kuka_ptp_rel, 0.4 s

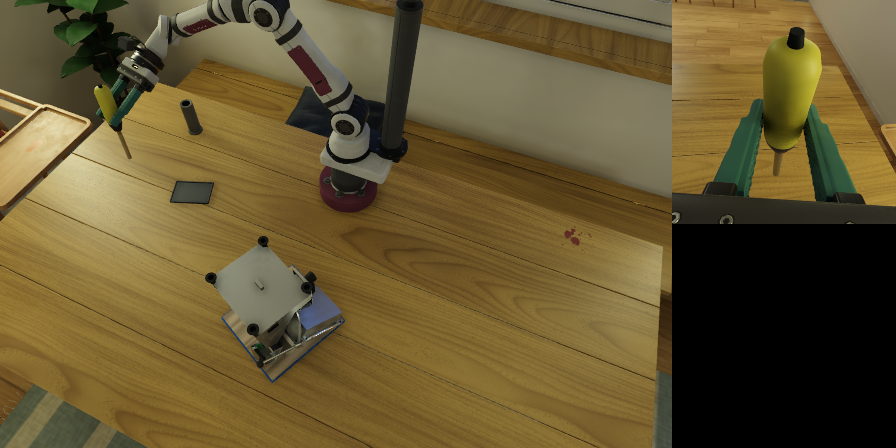R joints 82 30 87 54 74 48, 276 -483 338, 89 -19 -41, -19 -98 5, 33. Camera 768 315 1054, -51 -23 -83, -41 91 -1

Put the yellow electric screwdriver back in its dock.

PTP_REL {A1 8.08, A2 -1.15, A3 4.63, A4 6.25, A5 -7.33, A6 1.09}
GRIP(0.0)
